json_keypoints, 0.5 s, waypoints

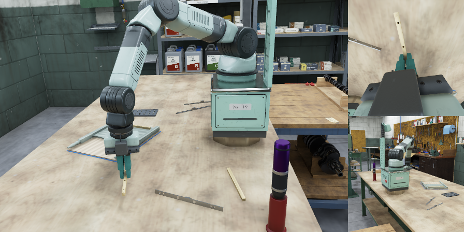R 345 422 827, 1 0 -100, 98 21 1, 8. Camera 80 1213 1284, 13 -93 -33, -99 -12 -5
{"arm": {"points": [344.4, 421.4, 946.6, 331.7, 418.9, 826.5, 358.9, 424.8, 826.7]}}

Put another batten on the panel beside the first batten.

{"arm": {"points": [377.4, 296.6, 979.5, 365.9, 300.8, 859.5, 388.9, 291.1, 859.6]}}
